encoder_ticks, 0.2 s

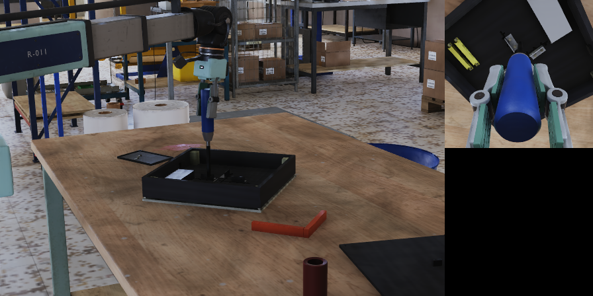R joints -26 92 140 140 1 -100 12, 684 315 213, -14 -4 -99, -25 97 -1, 31. Torso joints 685. Base. Camera 16 -1396 583, 37 90 -25, 92 -39 -2
1751,3092,140,140,2057,912,2182,31,685,0,0,2048

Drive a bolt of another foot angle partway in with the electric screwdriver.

1751,3090,140,140,2057,914,2182,22,685,0,0,2048
